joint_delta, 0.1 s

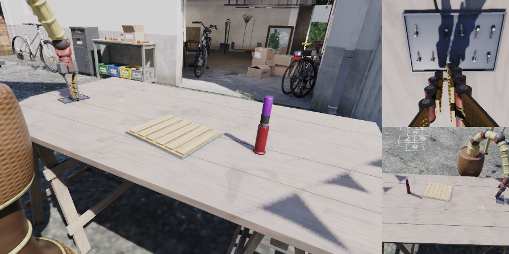R joints -26 45 25 73 -10 42 134, 628 253 39, -2 -14 -99, 98 -19 0, 6. Torso joints 255. Base. Camera -214 -897 437, 82 40 -41, 45 -89 4

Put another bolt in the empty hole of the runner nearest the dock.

R517456507537499500484496 B500500500
